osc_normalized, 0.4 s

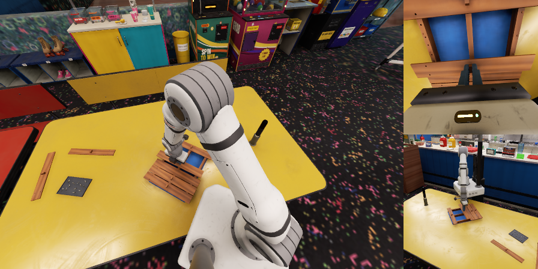R 228 414 74, 1 1 -100, -7 -100 -1, 7. Base. Head 22 55. Camera -10 177 785, 53 22 -82, 38 -92 0

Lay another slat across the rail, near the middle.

[-0.007, -0.013, -0.071, 0.000, 0.000, 0.000, 1.00, 0.000, 0.000, 0.000, 0.000, 0.000]
